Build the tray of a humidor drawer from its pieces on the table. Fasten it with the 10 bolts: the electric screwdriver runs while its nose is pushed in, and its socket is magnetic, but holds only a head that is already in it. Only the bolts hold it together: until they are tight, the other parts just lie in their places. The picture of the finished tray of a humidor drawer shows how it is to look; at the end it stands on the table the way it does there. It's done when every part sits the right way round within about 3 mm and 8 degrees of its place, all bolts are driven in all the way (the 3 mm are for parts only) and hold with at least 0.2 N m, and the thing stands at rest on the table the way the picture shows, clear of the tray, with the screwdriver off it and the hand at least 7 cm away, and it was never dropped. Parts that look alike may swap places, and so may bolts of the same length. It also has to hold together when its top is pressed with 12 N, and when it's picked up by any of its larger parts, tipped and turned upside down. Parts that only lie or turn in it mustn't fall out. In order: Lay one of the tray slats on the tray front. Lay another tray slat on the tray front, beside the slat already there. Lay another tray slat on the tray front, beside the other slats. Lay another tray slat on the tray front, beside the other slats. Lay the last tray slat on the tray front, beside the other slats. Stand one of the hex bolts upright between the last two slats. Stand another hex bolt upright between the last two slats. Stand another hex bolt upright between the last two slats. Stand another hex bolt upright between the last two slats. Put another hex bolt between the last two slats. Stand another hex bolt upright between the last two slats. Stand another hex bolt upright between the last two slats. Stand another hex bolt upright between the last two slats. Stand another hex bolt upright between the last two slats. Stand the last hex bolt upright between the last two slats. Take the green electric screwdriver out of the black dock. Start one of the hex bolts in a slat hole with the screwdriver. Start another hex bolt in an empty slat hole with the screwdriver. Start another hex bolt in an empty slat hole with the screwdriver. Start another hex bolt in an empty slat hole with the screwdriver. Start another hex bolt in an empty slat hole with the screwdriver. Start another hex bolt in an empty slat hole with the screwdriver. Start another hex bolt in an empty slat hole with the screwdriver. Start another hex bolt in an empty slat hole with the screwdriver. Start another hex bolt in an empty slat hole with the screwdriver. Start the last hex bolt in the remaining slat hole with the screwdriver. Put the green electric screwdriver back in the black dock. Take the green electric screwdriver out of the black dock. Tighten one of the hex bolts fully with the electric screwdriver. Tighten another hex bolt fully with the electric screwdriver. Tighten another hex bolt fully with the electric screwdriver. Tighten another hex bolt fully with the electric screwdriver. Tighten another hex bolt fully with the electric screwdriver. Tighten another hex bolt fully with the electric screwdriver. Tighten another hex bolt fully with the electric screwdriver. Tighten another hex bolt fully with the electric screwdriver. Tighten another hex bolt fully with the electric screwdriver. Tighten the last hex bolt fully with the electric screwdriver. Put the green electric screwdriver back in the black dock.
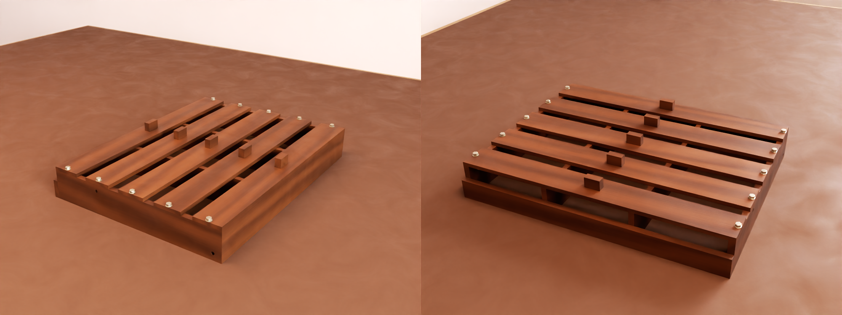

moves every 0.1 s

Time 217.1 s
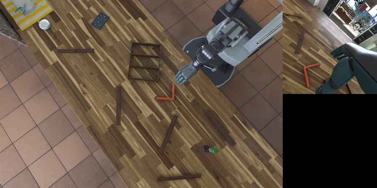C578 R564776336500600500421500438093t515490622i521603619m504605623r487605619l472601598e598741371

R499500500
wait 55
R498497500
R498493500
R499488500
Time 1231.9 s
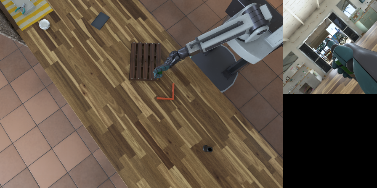C578 R525801340495493400401485506000t566595579i521536576m505533574r489533574l472539574e576802394

hold
hold
hold
hold
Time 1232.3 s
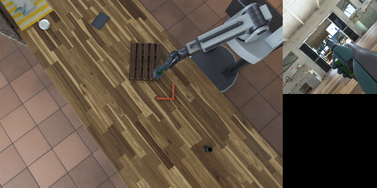C578 R525802340495493400401485506000t566595579i521536576m505533574r489533574l472539574e576803394

hold
Ri501500493
hold
R499504499
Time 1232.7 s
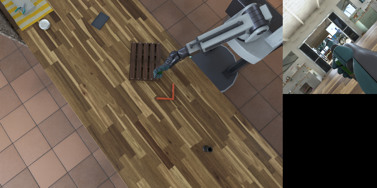C578 R525802340495493400401485506000t566595579i522536576m505533574r489533574l472539574e576803394

hold
R499503500
hold
hold
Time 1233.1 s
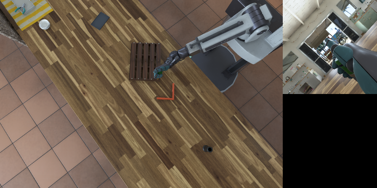C578 R525802340495493400401485506000t566595579i522536576m505533574r489533574l472539574e576803394

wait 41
R499502500
R499500501
R500499501500501500500
R502499499500500501500
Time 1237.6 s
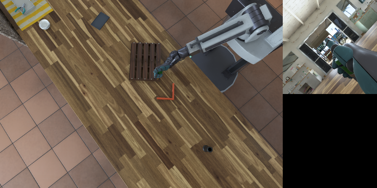C578 R525801340494493400401485507000t566595579i522536576m505533574r489533574l472539574e576802394

R507501496502500504500
R512502493505500507500
R516503490507500510500
R517505489508500512500
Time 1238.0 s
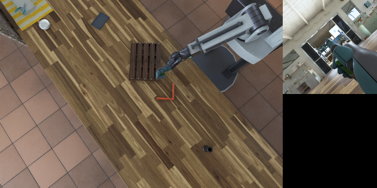C578 R530802337495498400404474505000t566595579i522536576m505533574r489533574l472539574e579803393

R518506488508500513500
R519508488508500513500
R517508489508500512500
R515508490507500510500
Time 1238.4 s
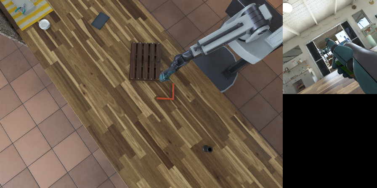C578 R538806333494509401410456502000t566595579i522536576m505533574r489533574l472539574e584805390

R511506492506500508500
R507502495504500505500
R504497497
R503492497
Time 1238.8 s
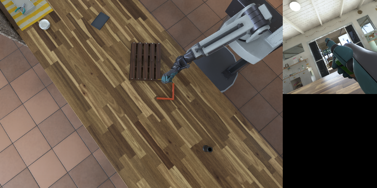C578 R542807330493513401414449499000t566595579i522536576m505533574r489533574l472539574e587806389

R505490493501498500500
R509490486501497499500
R515489477500496497500
R521487469500495496500
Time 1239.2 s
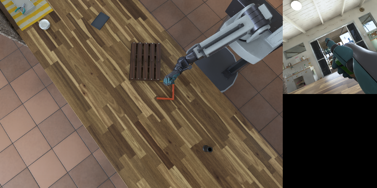C578 R546802324497513401413451496000t566595579i522536576m505533574r489533574l472539574e590802385

R525486463500494496500
R527486459500493496500
R528486458500493496500
R527486459500493496500
